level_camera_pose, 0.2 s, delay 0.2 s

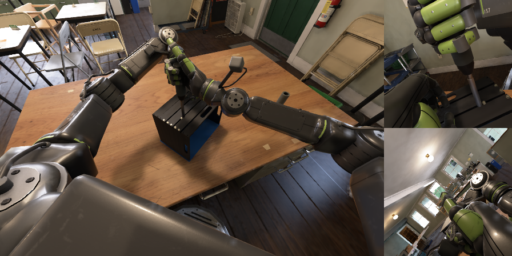R -96 211 342, -99 -8 -13, -11 -15 98, 0, tips 64 95 80, 22 34 63, 5 32 58, -12 29 54, -28 42 70. L -7 374 405, 4 92 -39, -78 27 57, 3, tips 18 -34 106, 18 -60 108, 6 -44 74, -10 -40 66, -21 -39 60. Base. Camera 607, 0 81 59, 100 0 0
R476553336401492487489485598000t500500500i500500500m500500500r500500500l500500500 L498594351504592461422527557003t500500500i500500500m500500500r500500500l500500500 B500500500

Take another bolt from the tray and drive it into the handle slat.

R476551336401492487488485598000i500502499m500504498r500503496l500500498 L498594351504592461422527557002
